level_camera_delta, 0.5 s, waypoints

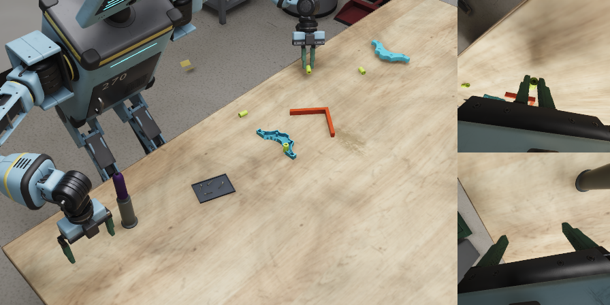R -395 1147 838, 0 100 0, 73 0 69, 110. L 245 1201 1654, 0 87 -49, 100 2 3, 17. Base. Camera 1251, -3 70 71, 100 4 0

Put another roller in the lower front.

R500500500500500500500 L475482428543453517484
